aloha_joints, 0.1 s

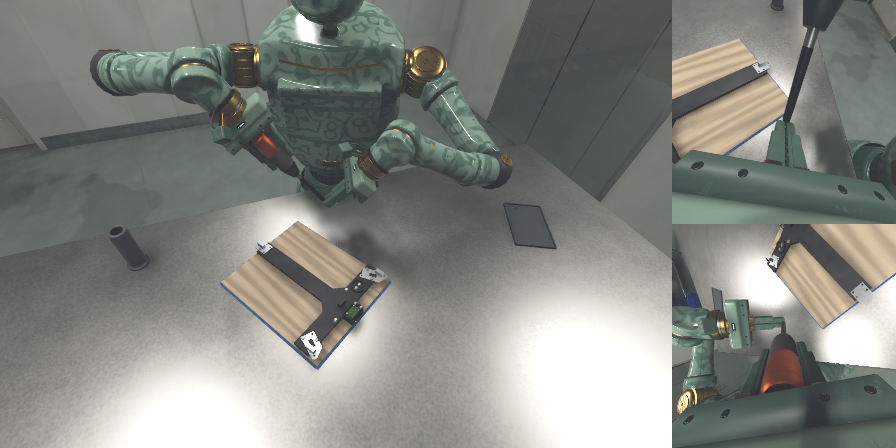R joints 126 45 -86 110 150 -84 68, 488 -74 222, -8 58 -81, 34 -75 -57, 35. L joints 75 37 -52 125 106 -88 20, 477 28 98, 9 -67 -73, -99 -14 0, 1. Torso joints 144. Base. Camera 1053 93 643, -68 -6 -73, -9 100 0
[1.308, 0.652, -0.909, 2.184, 1.848, -1.543, 0.344, 0.01, 2.191, 0.785, -1.497, 1.912, 2.614, -1.459, 1.184, 0.32, 0.144, 0.000, 0.000, 0.000]

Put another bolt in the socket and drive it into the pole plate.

[1.309, 0.653, -0.908, 2.188, 1.848, -1.543, 0.348, 0.00, 2.136, 0.784, -1.424, 1.913, 2.598, -1.505, 0.958, 0.23, 0.144, 0.000, 0.000, 0.000]
